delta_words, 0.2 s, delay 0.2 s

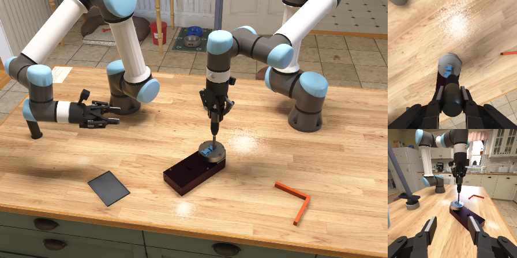R -291 784 1029, 98 17 10, 10 0 -99, 58. L 70 773 1019, -2 100 -1, 77 1 -63, 30. Camera 1025, -1 64 77, 100 1 0

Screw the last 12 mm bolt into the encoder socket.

R right 0 L down 4 tipaway 0 close 30
